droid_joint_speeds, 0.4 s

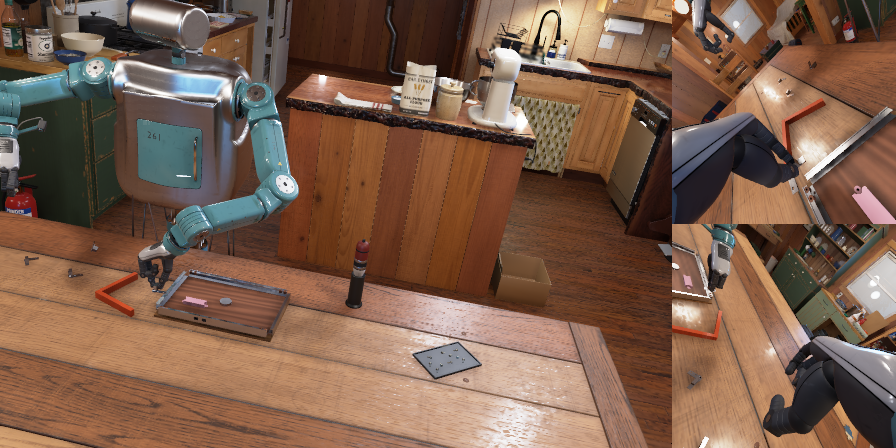R joints 54 67 -44 122 68 -68 19, 465 -267 242, 0 -1 -100, 87 49 0, 21, tips 16 21 107, 17 72 107, 6 43 74. L joints 55 29 -52 75 84 -74 -62, 507 126 88, 0 0 -100, 3 100 0, 0, tips 16 -37 125, 16 -55 126, 7 -45 64. Torso joints 320. Base. Camera 1674 672 911, -89 -9 -44, -16 98 12

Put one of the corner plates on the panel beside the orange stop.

[0.00, 0.01, 0.00, -0.01, 0.01, 0.01, -0.01, 0.77, 0.000, 0.000, 0.000, 0.000, 0.000, 0.000, 0.000, 0.000, 0.000, 0.00, -0.01, 0.00, -0.01, 0.00, 0.00, 0.00, 1.00, 0.000, 0.000, 0.000, 0.000, 0.000, 0.000, 0.000, 0.000, 0.000, 0.000, -0.001, 0.004, 0.000]
